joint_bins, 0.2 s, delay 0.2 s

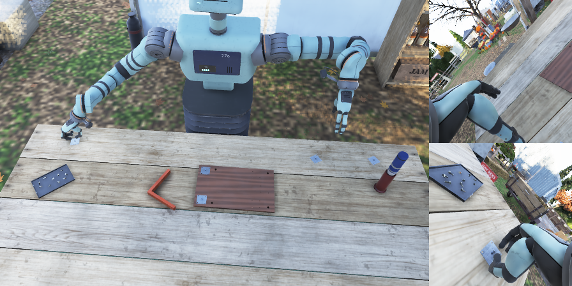R joints -14 41 30 107 46 -94 83, 303 -621 774, 0 -1 -100, 38 -93 1, 6, tips 14 26 90, 15 52 92, 5 37 62. L joints -23 85 57 123 116 -94 53, 377 435 1065, 0 0 -100, -100 0 0, 81, tips 13 10 103, 18 -89 104, 3 -89 105. Torso joints 210. Base. Camera 1201 86 1905, -63 -6 -77, -9 100 0

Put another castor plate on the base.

128 127 126 126 124 132 127 19 128 128 128 128 128 128 128 128 128 128 128 128 128 128 128 128 255 128 128 128 128 128 128 128 128 128 128 128 128 128
